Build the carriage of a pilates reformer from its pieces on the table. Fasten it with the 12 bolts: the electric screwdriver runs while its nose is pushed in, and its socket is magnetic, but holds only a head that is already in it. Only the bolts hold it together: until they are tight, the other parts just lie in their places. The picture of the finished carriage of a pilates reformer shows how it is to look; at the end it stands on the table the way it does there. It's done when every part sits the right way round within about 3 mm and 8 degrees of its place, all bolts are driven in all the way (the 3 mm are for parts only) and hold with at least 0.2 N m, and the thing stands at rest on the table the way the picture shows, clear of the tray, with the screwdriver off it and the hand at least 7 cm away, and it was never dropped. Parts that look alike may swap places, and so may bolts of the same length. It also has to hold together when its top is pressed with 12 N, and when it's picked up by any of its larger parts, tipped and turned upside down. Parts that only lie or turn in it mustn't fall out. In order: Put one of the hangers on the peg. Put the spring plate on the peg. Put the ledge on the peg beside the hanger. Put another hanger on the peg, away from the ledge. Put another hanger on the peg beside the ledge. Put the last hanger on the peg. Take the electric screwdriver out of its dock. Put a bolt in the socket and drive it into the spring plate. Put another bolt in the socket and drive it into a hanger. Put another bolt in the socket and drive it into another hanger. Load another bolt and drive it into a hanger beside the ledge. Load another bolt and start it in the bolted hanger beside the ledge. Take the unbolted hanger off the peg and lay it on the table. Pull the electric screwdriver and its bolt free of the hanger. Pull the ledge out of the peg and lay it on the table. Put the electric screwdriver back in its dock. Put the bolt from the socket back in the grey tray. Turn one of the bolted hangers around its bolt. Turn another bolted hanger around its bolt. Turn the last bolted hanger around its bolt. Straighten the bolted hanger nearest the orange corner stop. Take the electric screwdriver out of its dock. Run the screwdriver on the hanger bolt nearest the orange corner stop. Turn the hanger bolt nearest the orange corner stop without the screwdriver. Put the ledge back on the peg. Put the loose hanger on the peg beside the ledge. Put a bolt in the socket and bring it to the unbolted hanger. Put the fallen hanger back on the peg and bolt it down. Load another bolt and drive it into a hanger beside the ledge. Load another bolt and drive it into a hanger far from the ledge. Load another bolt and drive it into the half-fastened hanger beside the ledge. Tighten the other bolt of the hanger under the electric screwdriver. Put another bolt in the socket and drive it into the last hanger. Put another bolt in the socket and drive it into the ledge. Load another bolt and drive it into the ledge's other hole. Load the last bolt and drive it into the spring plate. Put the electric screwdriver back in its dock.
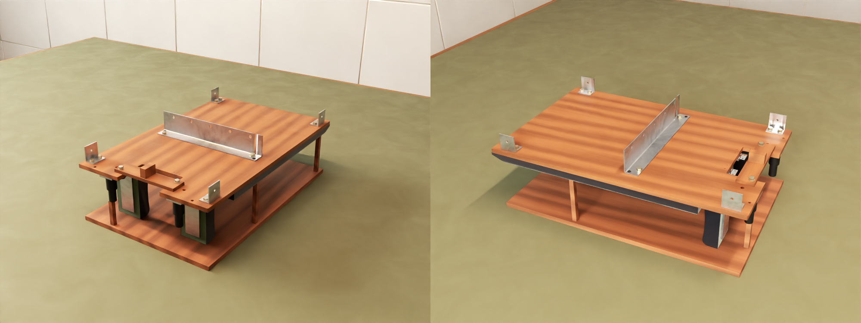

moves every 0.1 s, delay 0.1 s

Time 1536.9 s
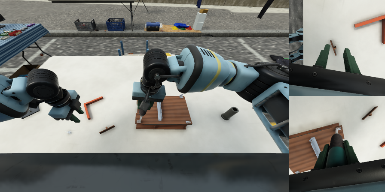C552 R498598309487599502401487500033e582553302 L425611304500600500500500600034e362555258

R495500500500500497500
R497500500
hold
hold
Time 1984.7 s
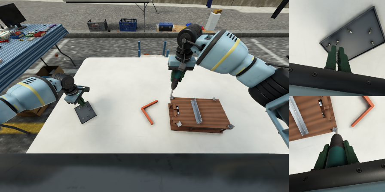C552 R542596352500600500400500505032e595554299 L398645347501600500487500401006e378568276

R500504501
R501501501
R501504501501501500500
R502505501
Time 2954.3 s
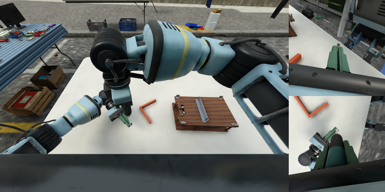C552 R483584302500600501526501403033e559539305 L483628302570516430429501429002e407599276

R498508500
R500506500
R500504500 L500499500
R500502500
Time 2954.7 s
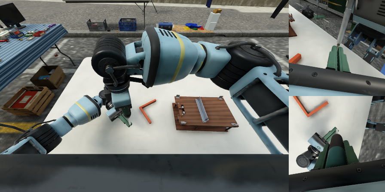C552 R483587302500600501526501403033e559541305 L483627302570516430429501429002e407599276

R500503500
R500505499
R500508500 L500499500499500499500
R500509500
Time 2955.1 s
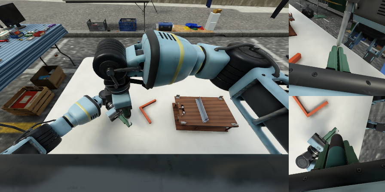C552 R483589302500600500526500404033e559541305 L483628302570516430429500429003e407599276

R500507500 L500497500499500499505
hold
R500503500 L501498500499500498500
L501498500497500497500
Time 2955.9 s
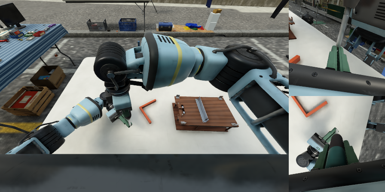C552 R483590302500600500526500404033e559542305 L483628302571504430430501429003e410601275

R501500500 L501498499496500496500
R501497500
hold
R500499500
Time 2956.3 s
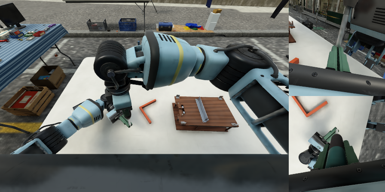C552 R483589302500600501526501404033e559542305 L483627302571500430430501429002e411602275

hold
hold
hold
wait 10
L500500500500500500515
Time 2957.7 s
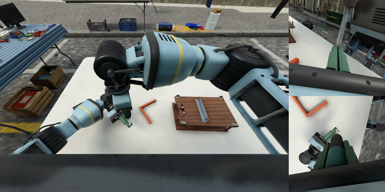C552 R483589302500600501526501404033e559542306 L483627302571500430430501429002e411602275

L500500500500500500507
hold
R500495500 L497500503500500500496
R501490500 L493500506
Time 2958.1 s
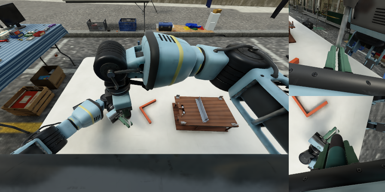C552 R483589302500600501526501404033e559541306 L483627302571500430430501429009e411602276

R506483501 L485499510503501501500
R514479501 L477497511508501503500
R529482503 L471494509517501506500
R542489504 L467492503524502508500
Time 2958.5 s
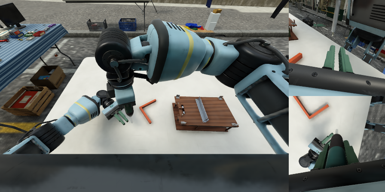C552 R489582303500600501526501404033e565538305 L474626306570512430429507430011e405598277

R551495505e550498495 L466491500529503510500
R553499505 L468491498531505511503
R553500505 L469491498532507512500
R553501505 L469492499532509513500
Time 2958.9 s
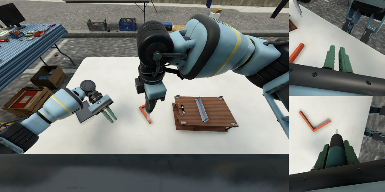C552 R512581305500600501526501404033e587539302 L460623306560553440422524443011e388588272

R553499505 L469491500530510514500
R553498505 L468491499529512515503e473473490
R553498505 L467490499528513515503
R553499504e544500471 L467489499527514516496
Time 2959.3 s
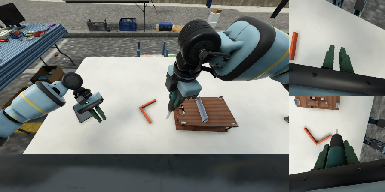C552 R534581307500600501526501404033e609541293 L446619306536586464409526469014e376577267

R552500504 L466487500525514517500
R551499504500500499500 L465485500523514517500
R552499505 L468486500518511515500
R553499505 L473487499513509512500
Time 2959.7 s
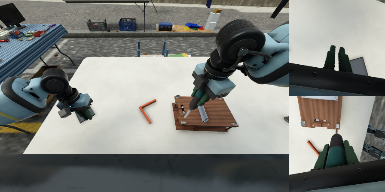C552 R560581309501600501526501404033e625542278 L430612306507600493400507495010e368568261

R551500505 L482491499508506508500
R549500504 L489495499505503505503
R541503504 L494498499502502503503
R532507503 L497498500500501501497
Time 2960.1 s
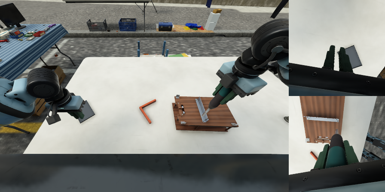C552 R579583311501600501526501404033e636543264 L426610305500600500400500501007e365565258

R518508502 L499499500
R507506501e503498494
R501504500
R500502500
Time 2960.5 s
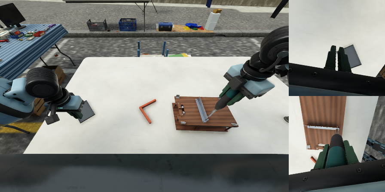C552 R583585311501600501526500403033e638543260 L425610305500600500400500501007e365564258

hold
hold
hold
hold
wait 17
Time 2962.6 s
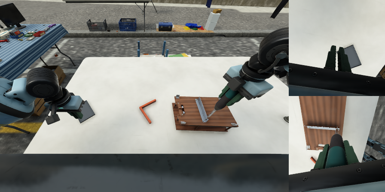C552 R583586311501600501526500404033e638544260 L426610305500600499400500501007e365565258

R499500500
R498501499
R497503499
R497504499
R498504499
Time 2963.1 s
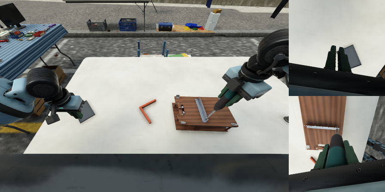C552 R582587311501600501526501404033e638544260 L426610305500600499400500501007e365565258

R500505499
R501505500
R501505500
R501504500
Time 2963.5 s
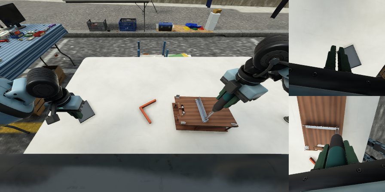C552 R582590311501600501526500404033e638545260 L426610305500600499400500501007e365565258

R500504500
R500504500
R501504500
R501503500
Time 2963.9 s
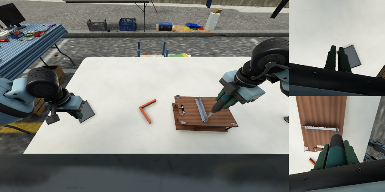C552 R582592311501600501526500404033e638546260 L426610306500600499400500501007e365565258

R501502500
R501501500
R500501500
R500501500
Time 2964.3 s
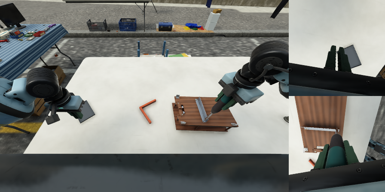C552 R582593311501600501526500404033e638546259 L426610305500600499400500501007e365565258

R500501500
R500501500
R499501500
R500501500
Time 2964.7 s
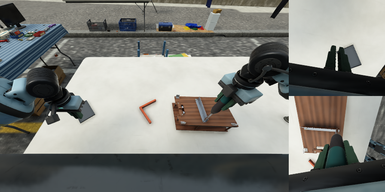C552 R582594311501600501526500403033e638547259 L426610305500600499400500501007e365565258

R500501500
R500501499
R499501499
R500502500
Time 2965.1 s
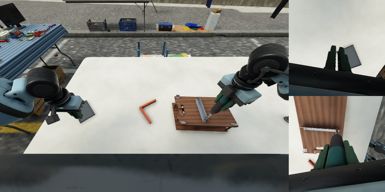C552 R582595311501600501526500404033e638547259 L426610306500600499400500501007e365565258

hold
R500501500
R500499500
hold
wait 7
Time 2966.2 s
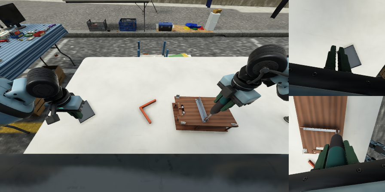C552 R582595311501600501526500404033e638547259 L426610305500600499400500501007e365565258

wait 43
R500503500
R500507500
R500508500
hold
R501505500
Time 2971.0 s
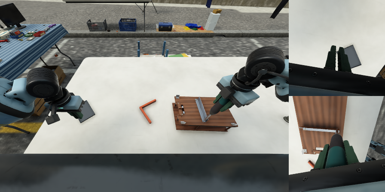C552 R582597312501600501526501404033e639547260 L426610306500600500400500501007e366565259

hold
R500505500500501500500
hold
R500505500
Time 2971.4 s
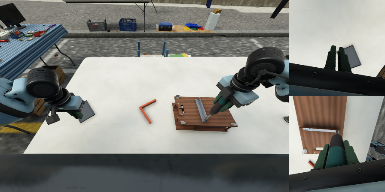C552 R582597312501600501525501403033e639548259 L426610306500600499400500501007e365565259

hold
hold
R500504499
R500504499500501500500
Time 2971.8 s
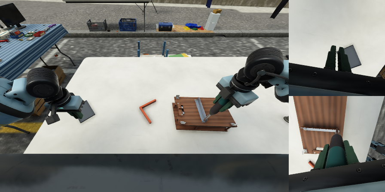C552 R582597312501600501526501403033e639548259 L426610306500600499400500501007e365565259

R500504499
hold
R500504500
hold
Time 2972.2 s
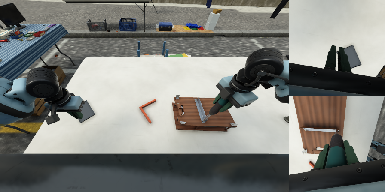C552 R582598312501600501525501403033e639548259 L426610306500600500400500501007e365565259

hold
R500499499
R500494499500501500500
R500494499
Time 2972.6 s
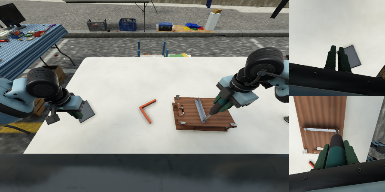C552 R582597311501600501524501403033e639548259 L426610306500600499400500501007e365565259

hold
hold
R500497500499501500500
hold
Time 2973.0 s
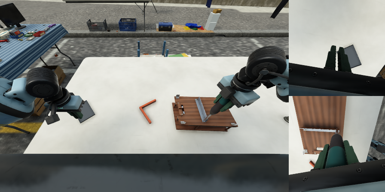C552 R582596311501600501523501403033e639547259 L426610305500600500400500501007e365565258

hold
R499498499
hold
hold
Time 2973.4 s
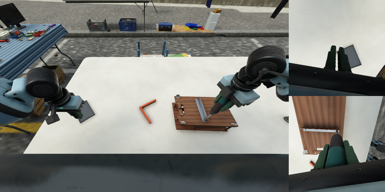C552 R582596311501600501523501403033e638547259 L426610305500600500400500501007e365565258

hold
hold
hold
hold
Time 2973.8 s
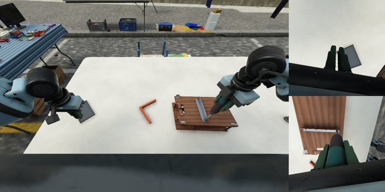C552 R582596311501600501523501403033e638547259 L426610305500600499400500501007e365565258

R500499499
R500500500
R500501500
hold
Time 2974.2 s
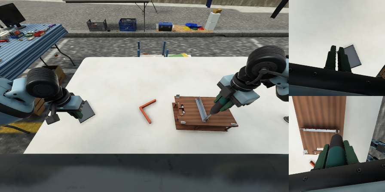C552 R582596311501600501523501403033e638547259 L426610305500600500400500501007e365565258

hold
hold
R500500500
hold
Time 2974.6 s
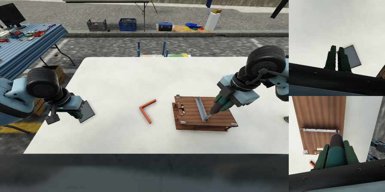C552 R582596312501600501523501403033e638547259 L426610306500600499400500501007e365565259

R500499500
hold
hold
hold
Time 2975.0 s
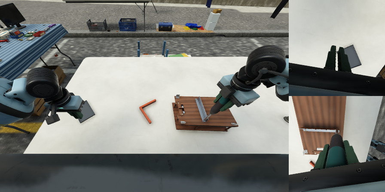C552 R582596311501600501523501403033e638547259 L426610305500600499400500501007e365565258

hold
hold
Re499516500
R500499499
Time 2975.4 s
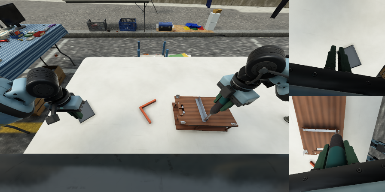C552 R582596311501600501523501403033e638550260 L426610306500600500400500501007e365565258

hold
hold
hold
hold
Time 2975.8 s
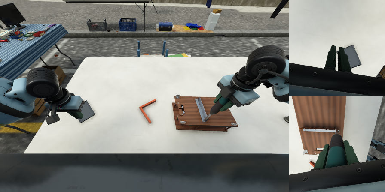C552 R582596311501600501523501403033e638552259 L426610306500600499400500501007e365565258

hold
hold
hold
hold
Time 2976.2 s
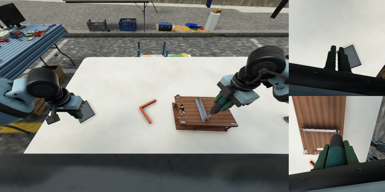C552 R582596311501600501523501403033e638552259 L426610306500600499400500501007e365565258

hold
hold
hold
hold
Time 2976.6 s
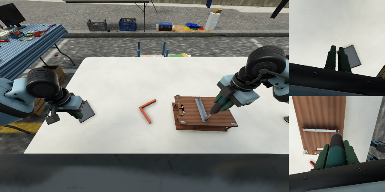C552 R582596311501600501523501403033e638551259 L426610306500600499400500501007e365565258

hold
hold
hold
hold
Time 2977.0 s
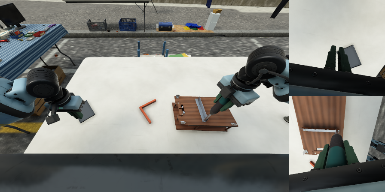C552 R582596311501600501523501403033e638551259 L426610306500600499400500501007e365565258

hold
hold
hold
hold
